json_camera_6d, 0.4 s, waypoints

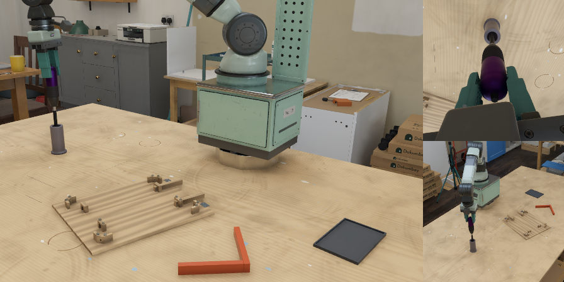R -478 -204 1272, 6 95 30, 22 -31 92, 34. Camera 485, 2 -95 -33
{"arm": {"position": [-0.478, -0.204, 1.272], "rotation": [-0.974, -0.008, 0.228, 0.219, -0.311, 0.925], "gripper": 0.034}}

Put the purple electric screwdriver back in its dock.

{"arm": {"position": [-0.478, -0.150, 1.291], "rotation": [-0.973, -0.005, 0.229, 0.219, -0.312, 0.925], "gripper": 0.000}}
